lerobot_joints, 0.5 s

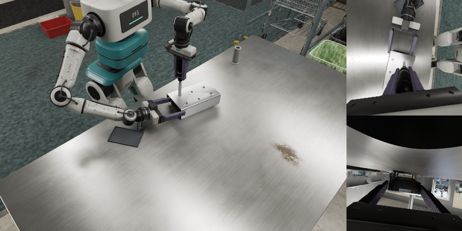R joints 17 54 -50 97 -26 29 -112, 461 -100 811, 42 89 -18, -90 43 0, 108. L joints 88 2 -76 80 86 -104 -16, 444 -48 961, 0 0 -100, -100 5 0, 30. Torso joints 330. Base. Camera 1008 -952 1745, -39 59 -70, 83 56 1
{"right_j1.pos": 16.7, "right_j2.pos": 53.5, "right_j3.pos": -50.3, "right_j4.pos": 97.2, "right_j5.pos": -26.0, "right_j6.pos": 29.2, "right_j7.pos": -112.4, "right_grip.pos": 84, "left_j1.pos": 88.2, "left_j2.pos": 2.0, "left_j3.pos": -75.7, "left_j4.pos": 80.0, "left_j5.pos": 85.7, "left_j6.pos": -103.6, "left_j7.pos": -15.6, "left_grip.pos": 24, "t1.pos": 329.9, "forward.pos": 0.0, "left.pos": 0.0, "turn_left.pos": 0.0}

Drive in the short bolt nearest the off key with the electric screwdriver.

{"right_j1.pos": 16.7, "right_j2.pos": 53.5, "right_j3.pos": -50.4, "right_j4.pos": 97.3, "right_j5.pos": -26.0, "right_j6.pos": 29.1, "right_j7.pos": -112.3, "right_grip.pos": 76, "left_j1.pos": 87.5, "left_j2.pos": 2.1, "left_j3.pos": -76.1, "left_j4.pos": 80.4, "left_j5.pos": 85.1, "left_j6.pos": -103.0, "left_j7.pos": -15.5, "left_grip.pos": 11, "t1.pos": 329.8, "forward.pos": -0.1, "left.pos": -0.1, "turn_left.pos": 0.0}
